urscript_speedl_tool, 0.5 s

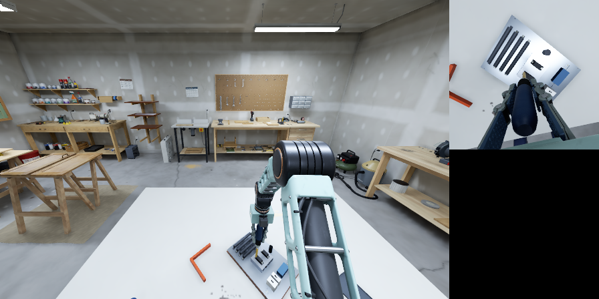R 164 666 512, 0 100 0, 100 0 0, 29. Base. Camera 851, 0 37 93, 100 0 0

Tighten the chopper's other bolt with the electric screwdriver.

speedl(in_tool([-0.004, 0.006, -0.051, 0.00, 0.00, 0.00]), a=5)
rq_move(227)
set_base([0.000, 0.000, 0.000])
